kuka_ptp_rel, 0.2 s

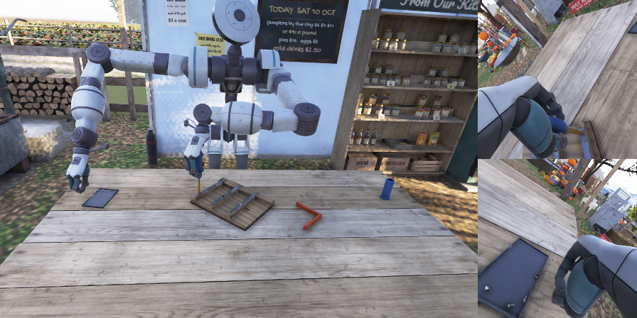R joints 37 97 -60 99 34 -10 67, 508 -704 30, 4 -1 -100, 98 -17 5, 0, tips 24 52 132, 28 65 135, 9 56 79. L joints 97 14 -93 114 42 -91 73, 556 -174 160, -3 20 -98, -91 41 11, 22, tips 21 -31 153, 33 -74 154, 8 -72 154. Torso joints 482. Base. Camera 1658 -118 750, -90 10 -43, 9 100 5

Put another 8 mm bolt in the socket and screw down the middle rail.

R: PTP_REL {A1 -0.17, A2 -0.06, A3 0.18, A4 -0.09, A5 0.24, A6 0.02, A7 -0.24}
L: PTP_REL {A1 0.24, A2 0.60, A3 -0.10, A4 0.32, A5 0.07, A6 1.81, A7 -2.54}
L: GRIP(6.4)
